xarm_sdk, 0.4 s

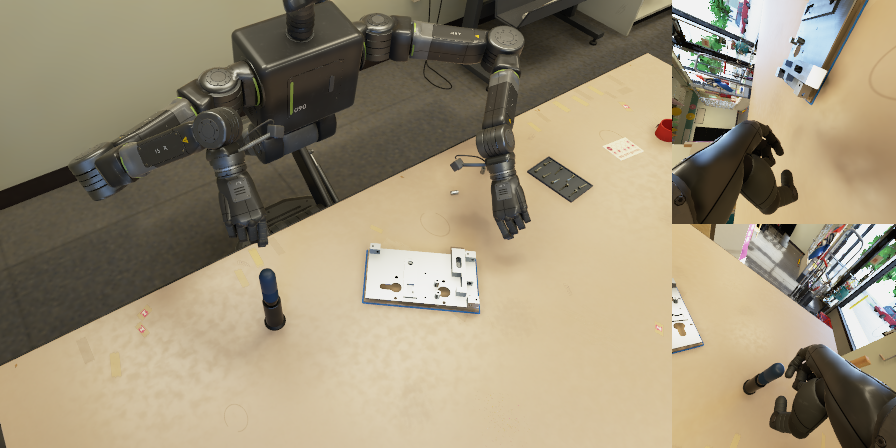R 437 -334 236, 1 0 -100, 98 -18 1, 16, tips 17 25 106, 17 69 108, 6 43 74, -10 40 66, -21 39 60. L 615 249 48, 35 35 -87, -70 71 -1, 12, tips 17 -28 106, 18 -66 108, 6 -43 74, -10 -40 66, -21 -39 60. Base. Camera 1074 -558 1057, -54 35 -77, 54 84 0
right.set_servo_cartesian([436.6, -333.9, 236.2, 179.7, -0.1, 79.9])
right.set_gripper_position(143)
right.move_thumb(16.7, 25.0, 106.4)
right.move_index(17.1, 69.1, 107.9)
right.move_middle(6.0, 43.2, 74.0)
right.move_ring(-10.2, 40.0, 66.0)
right.move_little(-21.4, 39.0, 59.5)
left.set_servo_cartesian([614.8, 249.4, 47.9, -179.7, 29.6, -135.0])
left.set_gripper_position(106)
left.move_thumb(17.3, -27.7, 106.5)
left.move_index(17.5, -66.2, 107.9)
left.move_middle(6.3, -43.1, 73.6)
left.move_ring(-9.7, -40.4, 65.9)
left.move_little(-21.4, -39.1, 59.7)
base.move(0.0, 0.0, 0.0)

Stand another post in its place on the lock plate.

right.set_servo_cartesian([436.7, -333.5, 236.6, 179.7, -0.1, 79.9])
right.set_gripper_position(142)
right.move_thumb(16.7, 25.1, 106.4)
right.move_index(16.8, 69.7, 107.6)
right.move_middle(5.7, 43.3, 73.7)
right.move_ring(-10.3, 40.3, 65.3)
right.move_little(-21.2, 39.2, 59.1)
left.set_servo_cartesian([613.6, 319.2, 27.3, -180.0, 34.0, -136.3])
left.set_gripper_position(104)
left.move_thumb(17.0, -27.7, 106.9)
left.move_index(17.4, -66.3, 107.9)
left.move_middle(6.3, -43.1, 73.8)
left.move_ring(-9.8, -40.5, 66.0)
left.move_little(-21.3, -39.4, 59.9)
